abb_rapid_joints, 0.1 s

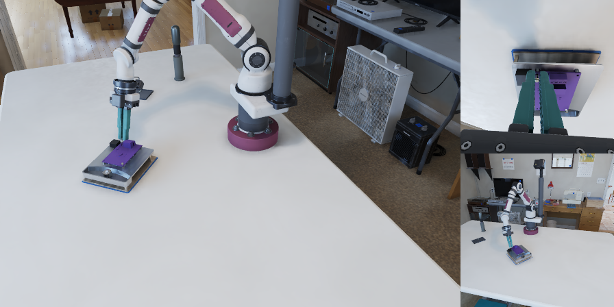R joints 19 36 111 27 33 -103, 412 -70 65, 23 22 -95, -70 72 0, 6. Camera 478 984 721, -30 -75 -59, -93 38 0
MoveAbsJ [19.2,36.1,111.3,27.3,33.4,-102.8], vmax, fine, tool0;
g_MoveTo 6.0;

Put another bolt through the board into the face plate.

MoveAbsJ [19.2,36.4,111.3,27.8,33.0,-103.1], vmax, fine, tool0;
g_MoveTo 0.0;
